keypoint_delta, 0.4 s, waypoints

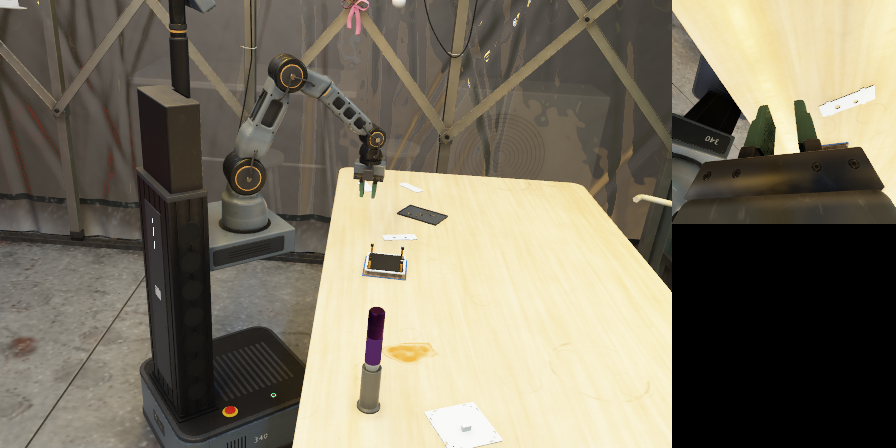R 141 741 1892, 0 100 0, 99 0 -16, 26. Base. Camera 1613, 2 41 91, 100 -5 0

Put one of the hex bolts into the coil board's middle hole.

R511500466502500503500500496 B504500526
